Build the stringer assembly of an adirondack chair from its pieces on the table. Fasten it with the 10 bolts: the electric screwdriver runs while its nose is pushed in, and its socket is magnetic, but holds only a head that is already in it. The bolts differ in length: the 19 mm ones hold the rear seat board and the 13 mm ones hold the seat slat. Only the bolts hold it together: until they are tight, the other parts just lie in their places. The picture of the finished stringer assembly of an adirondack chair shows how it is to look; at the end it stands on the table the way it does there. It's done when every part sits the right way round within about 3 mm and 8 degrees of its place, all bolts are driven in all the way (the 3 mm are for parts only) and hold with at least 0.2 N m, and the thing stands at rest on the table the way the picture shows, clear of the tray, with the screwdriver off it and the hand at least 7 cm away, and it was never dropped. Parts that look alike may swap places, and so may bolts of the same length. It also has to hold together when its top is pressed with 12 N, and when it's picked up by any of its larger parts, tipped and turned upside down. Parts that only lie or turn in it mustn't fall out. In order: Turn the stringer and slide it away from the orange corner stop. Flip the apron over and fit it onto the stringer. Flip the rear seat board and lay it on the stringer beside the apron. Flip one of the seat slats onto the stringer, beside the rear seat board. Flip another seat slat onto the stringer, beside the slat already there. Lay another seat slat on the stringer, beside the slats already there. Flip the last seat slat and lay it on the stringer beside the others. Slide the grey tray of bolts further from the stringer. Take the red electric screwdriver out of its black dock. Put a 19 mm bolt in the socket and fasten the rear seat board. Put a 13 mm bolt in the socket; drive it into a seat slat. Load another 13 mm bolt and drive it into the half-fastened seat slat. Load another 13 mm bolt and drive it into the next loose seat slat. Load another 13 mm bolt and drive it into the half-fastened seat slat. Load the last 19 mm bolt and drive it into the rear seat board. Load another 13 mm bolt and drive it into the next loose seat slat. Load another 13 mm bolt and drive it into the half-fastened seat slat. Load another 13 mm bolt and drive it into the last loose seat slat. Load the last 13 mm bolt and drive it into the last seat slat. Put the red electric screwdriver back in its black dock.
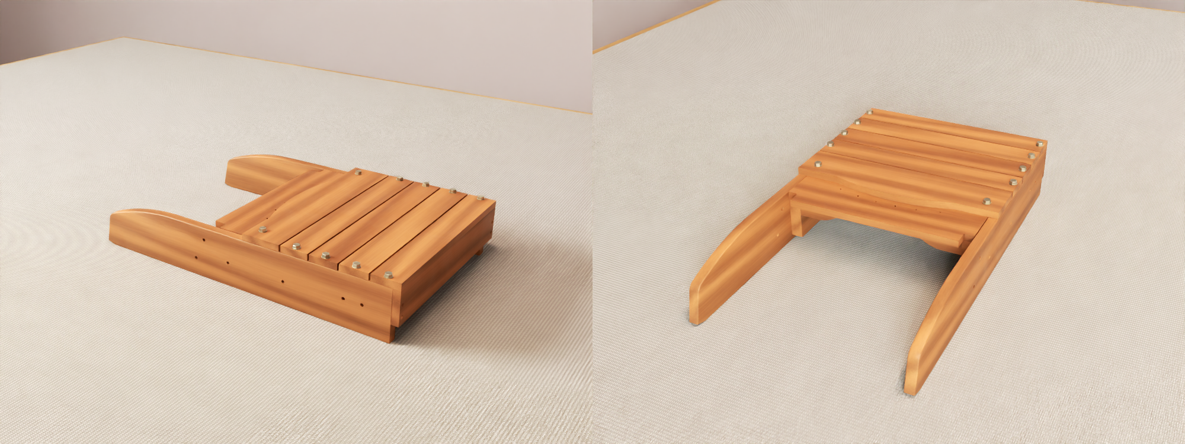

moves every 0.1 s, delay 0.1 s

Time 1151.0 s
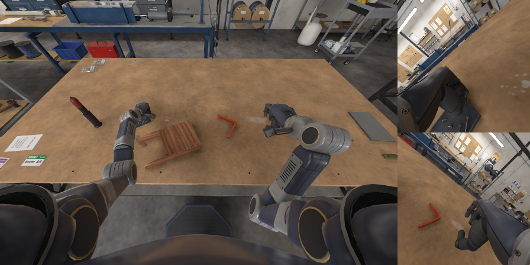C556 R567604334499594535500465594022t517521607i517573608m506544574r490540566l479539560e556631258 L417664403500594534500534406000t521456581i517453624m506457574r490460566l478461559e431617285 E500555

L499503496i499497501
L498503495i499496501
L495503494i499497501
L492503492i500498501
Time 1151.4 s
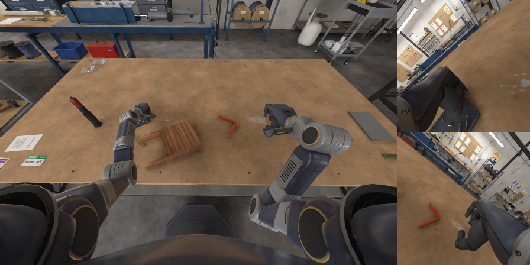C556 R567604334499594535500465594022t517521607i517573608m506544574r490540566l479539560e556631258 L416664402500594534500534406000t521456581i517450625m506457574r490460566l478461559e431618285 E500555

L487502488i500498501
L483502483i500502499
L475501476i500505498
L466501470i501510497
